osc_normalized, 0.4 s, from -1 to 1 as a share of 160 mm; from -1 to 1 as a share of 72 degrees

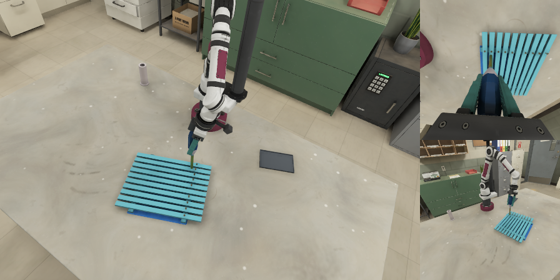R 300 106 157, 9 -24 -97, 94 34 0, 34. Camera 809 435 902, -59 -30 -75, -54 84 9

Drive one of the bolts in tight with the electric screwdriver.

[0.012, -0.002, -0.034, 0.000, 0.000, 0.000, 1.00]
